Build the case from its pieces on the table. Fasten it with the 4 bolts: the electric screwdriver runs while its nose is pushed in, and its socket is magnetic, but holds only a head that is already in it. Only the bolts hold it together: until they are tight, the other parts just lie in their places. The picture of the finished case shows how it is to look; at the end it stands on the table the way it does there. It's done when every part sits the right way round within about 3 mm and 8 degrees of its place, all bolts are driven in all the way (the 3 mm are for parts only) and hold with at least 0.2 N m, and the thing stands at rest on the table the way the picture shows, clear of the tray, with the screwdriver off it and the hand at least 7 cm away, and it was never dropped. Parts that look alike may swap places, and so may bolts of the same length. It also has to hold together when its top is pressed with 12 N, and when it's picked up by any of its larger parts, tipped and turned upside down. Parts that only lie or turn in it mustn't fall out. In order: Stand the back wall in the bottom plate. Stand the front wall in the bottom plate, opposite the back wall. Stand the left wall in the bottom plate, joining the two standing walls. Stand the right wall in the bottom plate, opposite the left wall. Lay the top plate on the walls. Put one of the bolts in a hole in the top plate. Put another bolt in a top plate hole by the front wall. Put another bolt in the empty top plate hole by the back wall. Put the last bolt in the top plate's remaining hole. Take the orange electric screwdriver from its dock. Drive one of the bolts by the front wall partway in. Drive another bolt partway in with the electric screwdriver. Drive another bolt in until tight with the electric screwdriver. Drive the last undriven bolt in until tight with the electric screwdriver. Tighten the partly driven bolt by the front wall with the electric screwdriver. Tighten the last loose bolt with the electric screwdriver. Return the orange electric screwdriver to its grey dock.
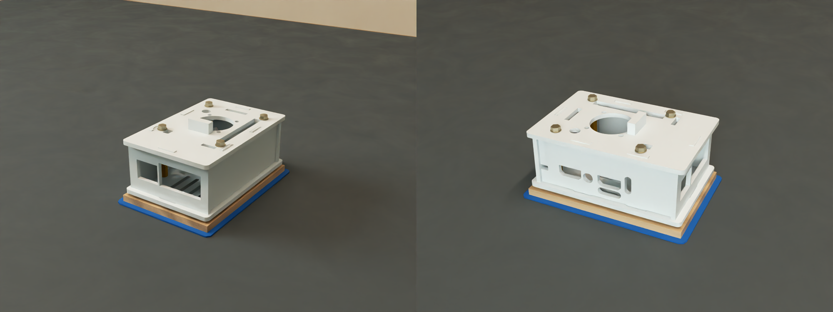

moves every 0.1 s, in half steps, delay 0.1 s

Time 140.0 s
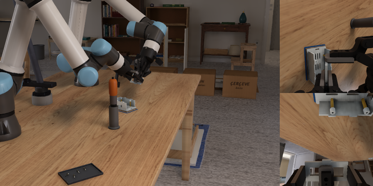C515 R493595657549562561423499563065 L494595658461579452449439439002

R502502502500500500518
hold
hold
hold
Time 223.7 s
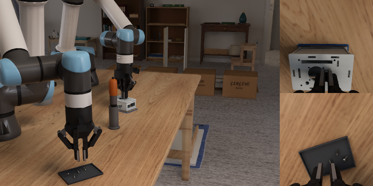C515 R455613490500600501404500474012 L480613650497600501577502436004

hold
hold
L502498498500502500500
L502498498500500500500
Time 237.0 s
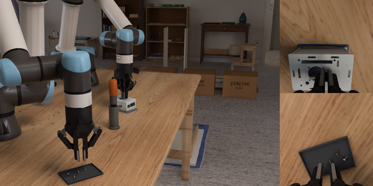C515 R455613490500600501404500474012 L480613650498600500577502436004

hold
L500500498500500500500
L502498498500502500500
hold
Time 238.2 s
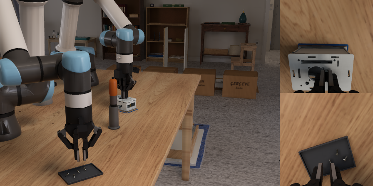C515 R455613490500600501404500474012 L480612650498600501577502436004

L498500500500498500500
L500500498500498500500
L502498500500502500500
L502496500
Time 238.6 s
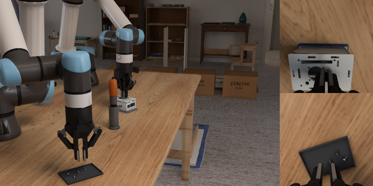C515 R455613490500600501404500474012 L480612650498600501577502436004

L500494500
L500492500
L500490500
L503482504
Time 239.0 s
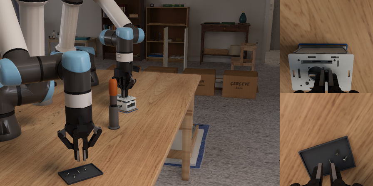C515 R455613490500600501404500474012 L480610650498600501577502436004

L509470509
L517456518
L524444527
L529440532
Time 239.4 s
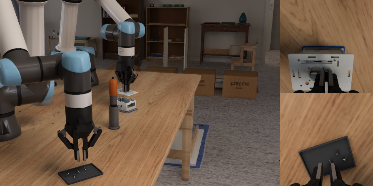C515 R455613490500600501404500474012 L483603653498600500577502436004

L529442534500498502500
L522456527
L515470518500500500500
L509484509
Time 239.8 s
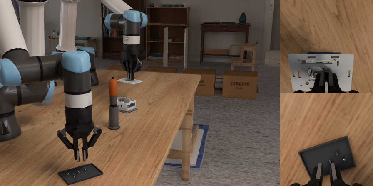C515 R455613490500600501404500474012 L488591660498600500577502437004

hold
L500500500
hold
hold
L500500500
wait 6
L493504497
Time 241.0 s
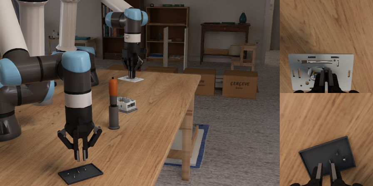C515 R455613490500600501404500474012 L489591660498600500577502436004

L487508492500498500500
L478514485500496500500
L469520480500496500500
L458526474500494500500
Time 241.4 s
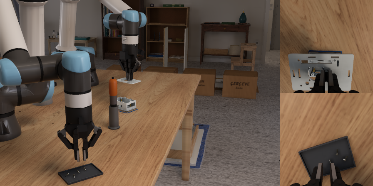C515 R455613490500600501404500474012 L484594657498600500579502438004

L449528469500494500500
L447530467498494500500
L447530467498492500500
L449528467498492500500
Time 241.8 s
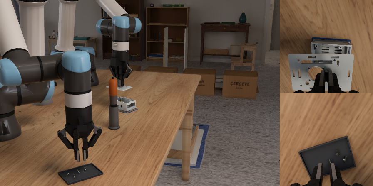C515 R455613490500600501404500474012 L473600650498600500582502442004

L447528469500494502500
L449530471500494502500
L450532473500492500500
L456534476498494500500
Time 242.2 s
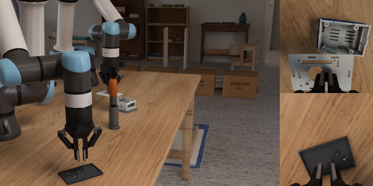C515 R455613490500600501404500474012 L461607643497600500585503447004

L465532481498496500500
L478530489
L492524497500498500500
L503516504
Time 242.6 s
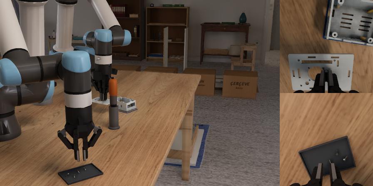C515 R455613490500600501404500474012 L456613641497600500586502449004

L507510509
L510504511
L508502511
L508500511
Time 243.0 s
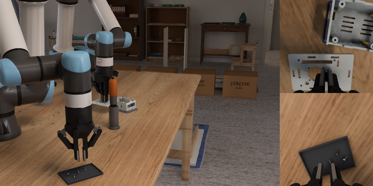C515 R455613490500600501404500474012 L458615643497600500586502449004

L507500509
L505500505
hold
L500500502
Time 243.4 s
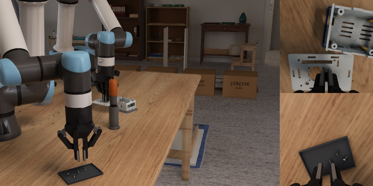C515 R455613490500600501404500474012 L459615644497600500586502449004

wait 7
L500498498
L497498496
L497492494
L497486494
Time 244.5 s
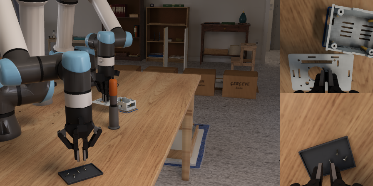C515 R455613490500600501404500474012 L459614644497600500586503449004

L502472498
L509462505500502500500
L522452513500504500500
L535446519500506502500
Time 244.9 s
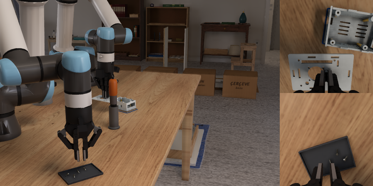C515 R455613490500600501404500474012 L460608644497600499586502448004

L550440525500506502500
L561440531500508500500
L568452538500510500500
L573466540502510500500
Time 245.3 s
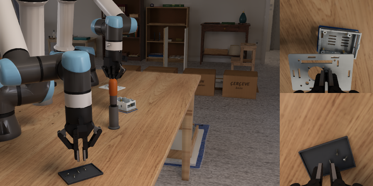C515 R455613490500600501404500474012 L471595650497600499582502443004

L570482538502510500500
L562492533502510500500
L546500526500508500500
L531502516
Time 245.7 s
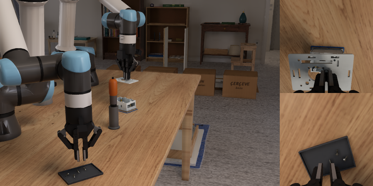C515 R455613490500600501404500474012 L486591658496600500578503437004

L517500508500502498500
L507500503
hold
hold
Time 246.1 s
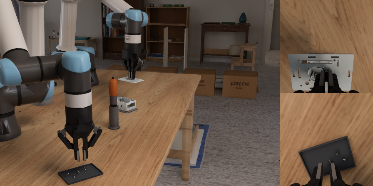C515 R455613490500600501404500474012 L489592660497600500577502436004

hold
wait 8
L496502499
L491506495500498500500
L480510489
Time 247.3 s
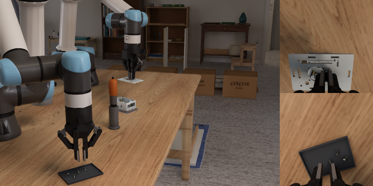C515 R455613490500600501404500474012 L488592660497600500577502437004

L471516482500496500500
L460522478500494500500
L450526473500494500500
L447528469500494500500
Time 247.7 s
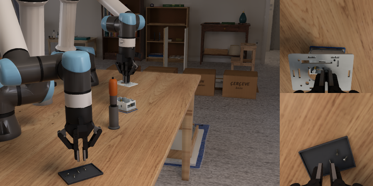C515 R455613490500600501404500474012 L479597655497600500580502440004

L447530467500492500500
L447530467500492500500
L447530467498494500500
L449528471498494500500
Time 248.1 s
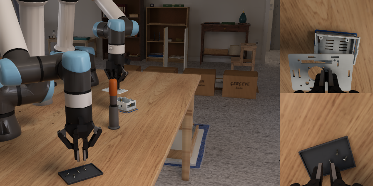C515 R455613490500600501404500474012 L468603647497600500583502444004

L449526471500492500500
L453528472500494500500
L460532476498496500500
L473532484498496500500
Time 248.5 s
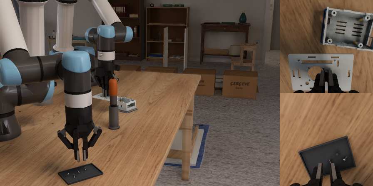C515 R455613490500600501404500474012 L458610641497600499585502448004

L487528496
L498518502
L505512507
L510508511
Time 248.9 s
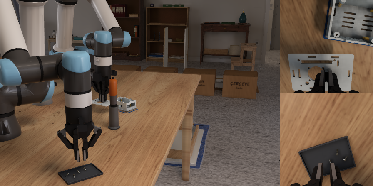C515 R455613490500600501404500474012 L456614641497600499586502449004

L510504513
L510500511
L507498509
L505498505
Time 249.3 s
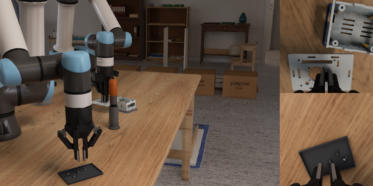C515 R455613490500600501404500474012 L458615644497600499586502449004

L503500504
L502500502
hold
hold
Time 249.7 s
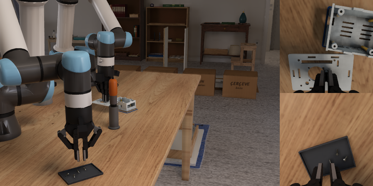C515 R455613490500600501404500474012 L459615644497600499586502449004

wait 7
L498498498
L497492496
L497484494
L502474500
L511462504
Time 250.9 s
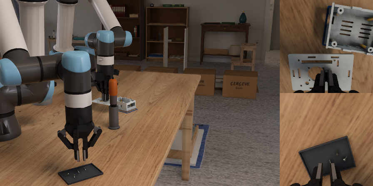C515 R455613490500600501404500474012 L458613643497600499586502449004

L526450510500504500500
L539442518500506500500
L550440525500506502500
L559440530502508502500
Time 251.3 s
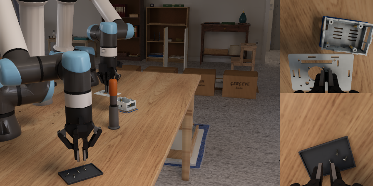C515 R455613490500600501404500474012 L465601647497600498584501446004

L568452534502510500500
L572466538500512500500
L568482538500510500500
L562492535502508500500
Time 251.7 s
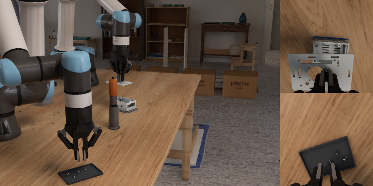C515 R455613490500600501404500474012 L480592655497600499580502440004

L546500526502508498500
L531504518
L516502510
hold
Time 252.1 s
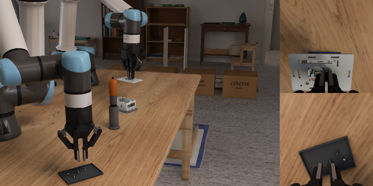C515 R455613490500600501404500474012 L489592660497600500577502437004

hold
hold
hold
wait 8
L499506496502500502500
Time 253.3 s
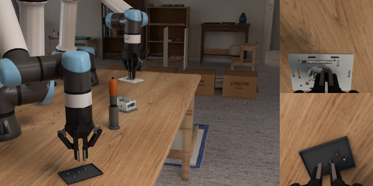C515 R455613490500600501404500474012 L489592660498600500577502437004

L495514493505502503500
L490528489507502505500
L485538484509500507500
L485548480511500506500
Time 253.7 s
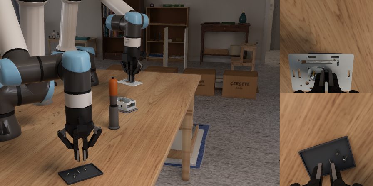C515 R455613490500600501404500474012 L487597657494600505577508436004

L484550476513500506500
L485546478511500508500
L485538482509500507500
L488528488507500505500
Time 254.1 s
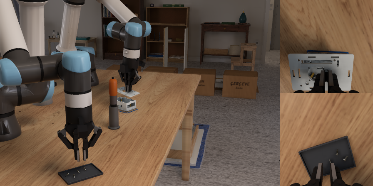C515 R455613490500600501404500474012 L483607653489598513576517437004

L493518493
L497508496
L500502498500500500500
hold
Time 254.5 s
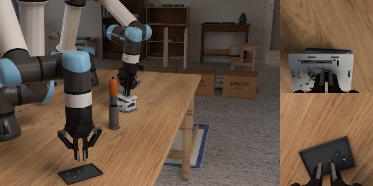C515 R455613490500600501404500474012 L483610652487598515576519438004

hold
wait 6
L497500496
L495500493
L492502489
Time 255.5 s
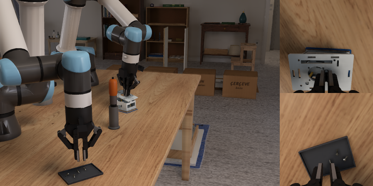C515 R455613490500600501404500474012 L482610651487598515576519438004

L492502487
L492502489500498498500
L497502494
L500504498498500500500
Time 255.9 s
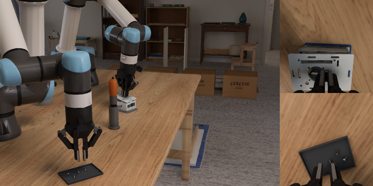C515 R455613490500600501404500474012 L481610649488598515576519438004

L500506500
L500506502
L498502502
L496500503
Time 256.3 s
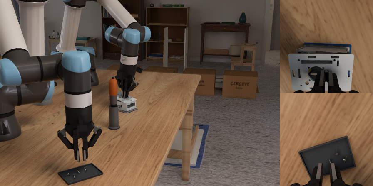C515 R455613490500600501404500474012 L480611649488598514576518438004

L496500503
hold
hold
hold
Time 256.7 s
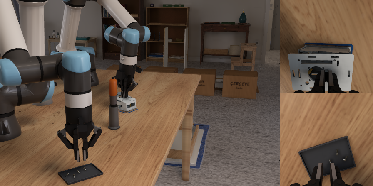C515 R455613490500600501404500474012 L480611649488598514576519438004

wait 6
L500502500500500498500
L500502500497500494500
L502502500495500495500
L502502500495500497500
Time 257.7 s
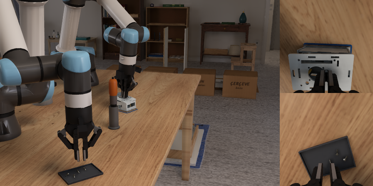C515 R455613490500600501404500474012 L480611649491599512577515438004

L500504500497500496500
L500502502
hold
L503502504
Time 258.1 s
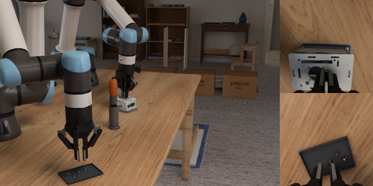C515 R455613490500600501404500474012 L480612649492599511577513437004

L503502504
L503502504498500500500
L501502504
hold
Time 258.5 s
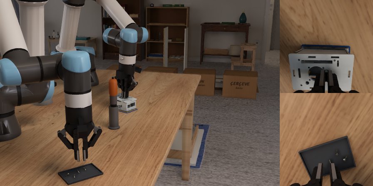C515 R455613490500600501404500474012 L481612650492599510577512437004

hold
hold
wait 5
L500500502503500504500
L500500502505500507500
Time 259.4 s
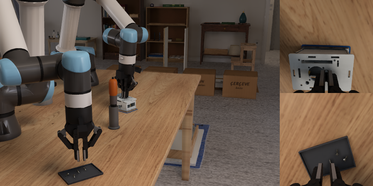C515 R455613490500600501404500474012 L481612650492599510577513437004

hold
L498502502500498498500
hold
hold
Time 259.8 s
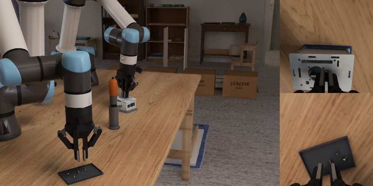C515 R455613490500600501404500474012 L480612650490599511576515437004

L500502500
hold
hold
hold
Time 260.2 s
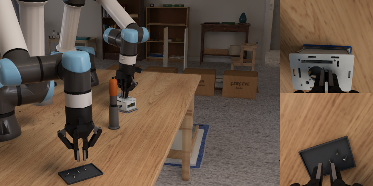C515 R455613490500600501404500474012 L480612650491599510577514437004

hold
hold
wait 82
L500500498
hold
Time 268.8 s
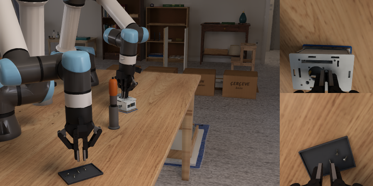C515 R455613490500600501404500474012 L480612650491599511577514437004

hold
L500498498
L502498498500502500500
L502498498
